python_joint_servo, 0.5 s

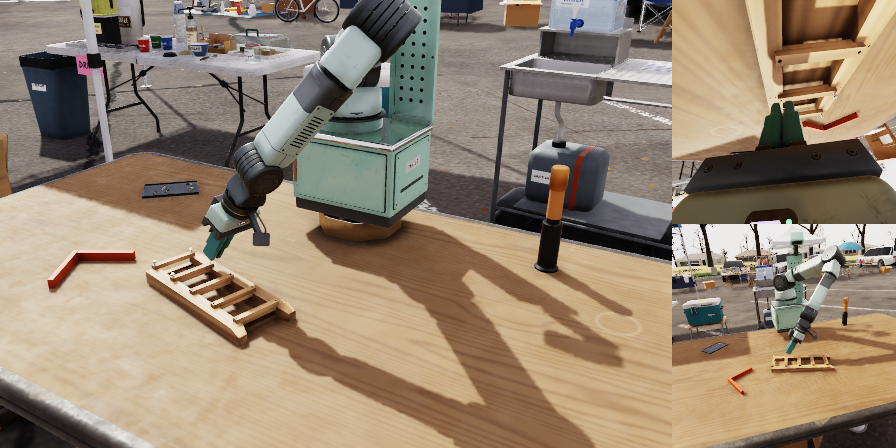R joints -43 67 -44 121 41 14 73, 389 -114 65, 2 -53 -85, 99 -10 8, 6. Camera 1232 675 616, -78 -47 -40, -52 86 0
arm.servo_j([-0.742, 1.161, -0.775, 2.110, 0.719, 0.241, 1.278])
arm.gripper.move(0.006)

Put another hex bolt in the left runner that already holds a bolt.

arm.servo_j([-0.733, 1.180, -0.751, 2.104, 0.732, 0.222, 1.283])
arm.gripper.move(0.000)
